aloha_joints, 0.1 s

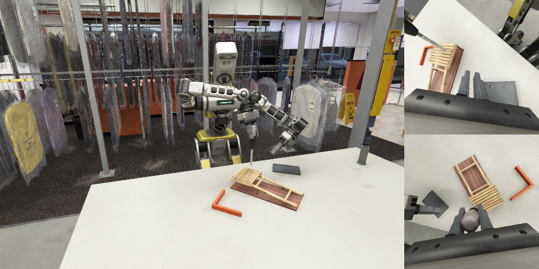R joints 117 16 -105 93 98 -67 51, 493 15 250, 35 17 -92, 42 -91 -1, 27. L joints 38 47 -31 99 -83 85 -110, 439 167 118, -2 -70 -71, -60 58 -55, 10. Torso joints 350. Base. Camera 1436 -471 630, -92 22 -34, 24 97 -2
[0.656, 0.822, -0.538, 1.733, -1.445, 1.482, -1.912, 0.09, 2.043, 0.285, -1.836, 1.626, 1.708, -1.172, 0.895, 0.25, 0.350, 0.000, 0.000, 0.000]

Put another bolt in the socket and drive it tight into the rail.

[0.706, 0.842, -0.601, 1.797, -1.555, 1.538, -2.052, 0.09, 2.041, 0.290, -1.838, 1.634, 1.702, -1.170, 0.898, 0.00, 0.350, 0.000, 0.000, 0.000]
